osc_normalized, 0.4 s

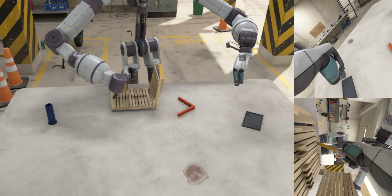R 337 -193 145, -12 90 -42, -95 1 31, 0, tips 86 117 97, 31 58 100, 7 49 87. L 756 184 209, 18 -2 -98, -66 74 -14, 0, tips 24 -51 133, 28 -66 135, 9 -55 84. Base. Camera 1711 -815 966, -75 37 -54, 44 90 0

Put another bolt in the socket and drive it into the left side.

[0.049, -0.003, 0.160, 0.010, 0.009, -0.012, 1.00, 0.000, 0.000, 0.000, 0.000, 0.000, 0.000, 0.000, 0.000, 0.000, -0.221, -0.335, 0.247, 0.042, -0.248, -0.328, 1.00, 0.000, 0.000, 0.000, 0.000, 0.000, 0.000, 0.000, 0.000, 0.000, 0.000, 0.000, 0.000]
